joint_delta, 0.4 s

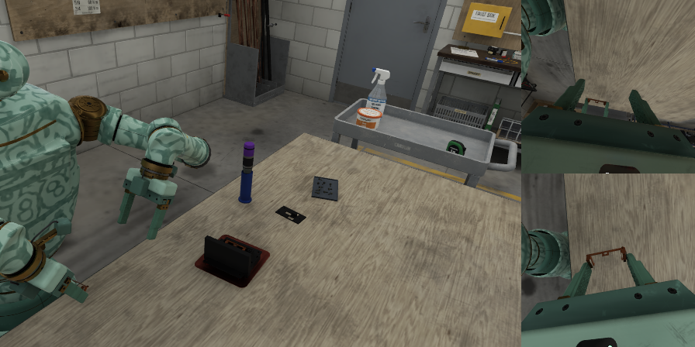R joints 79 40 -56 119 123 -107 9, 455 -85 158, -1 46 -89, 99 13 6, 64. L joints 80 37 -46 118 133 -118 26, 461 94 211, 1 -48 -88, 100 3 -1, 80. Torso joints 208. Base. Camera 1038 -373 784, -43 75 -50, 84 54 9

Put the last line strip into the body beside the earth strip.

R508422506507453559610496 L509441504526459553536500 B500500500
